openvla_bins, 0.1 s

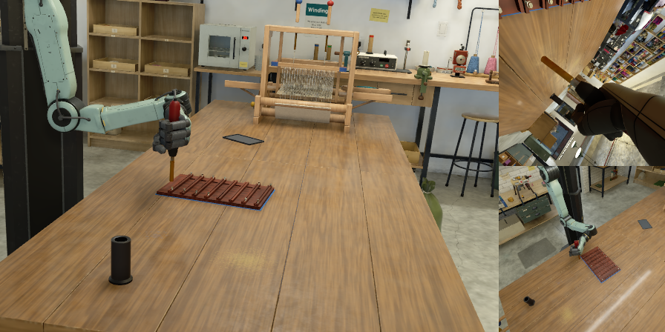R -256 -66 1523, -60 26 -76, 79 34 -51, 0, tips 44 78 122, 27 50 78, 7 49 78, -13 43 74. Base. Camera 566, 7 -96 -28

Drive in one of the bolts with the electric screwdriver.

126 127 141 128 129 127 0 128 128 128 128 128 128 129 128 128 128 128 128 128 128 128
